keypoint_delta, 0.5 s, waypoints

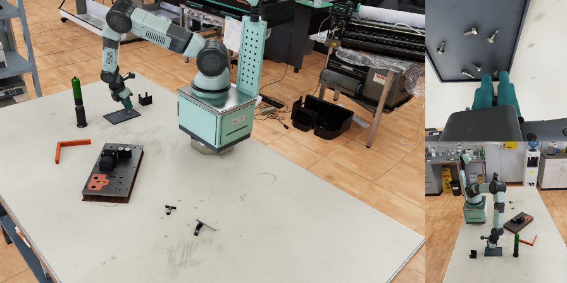R -362 905 1685, 23 91 35, -83 0 55, 10. Camera 933, 3 54 84, 100 -5 0

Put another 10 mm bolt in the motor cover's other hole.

R500510501
